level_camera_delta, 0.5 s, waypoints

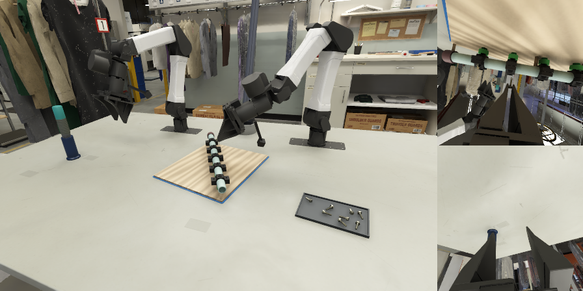R -383 255 858, -26 91 -32, 77 0 -63, 61. L -6 301 732, -90 44 2, -2 0 -100, 8. Camera 381, -2 41 91, 100 4 0

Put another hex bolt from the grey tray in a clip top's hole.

R499500499500500500500 L500506502500500500492
